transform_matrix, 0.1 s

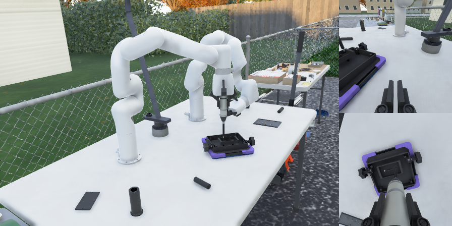R 428 -4 254, 1 -1 -100, -88 -48 -1, 33. L 311 237 98, -34 -90 -27, -94 35 1, 6. Camera 1039 -1213 677, -59 74 -32, 80 60 -7
right matrix: 0.483 -0.875 0.011 0.428 -0.875 -0.483 -0.005 -0.004 0.010 -0.008 -1.000 0.254; gripper: 0.033
left matrix: -0.085 -0.938 -0.335 0.311 -0.254 0.346 -0.903 0.237 0.963 0.008 -0.268 0.098; gripper: 0.006

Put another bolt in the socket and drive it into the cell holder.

right matrix: 0.483 -0.875 0.012 0.430 -0.875 -0.483 -0.005 -0.009 0.010 -0.008 -1.000 0.245; gripper: 0.000
left matrix: -0.086 -0.938 -0.336 0.311 -0.255 0.346 -0.903 0.237 0.963 0.008 -0.268 0.098; gripper: 0.008
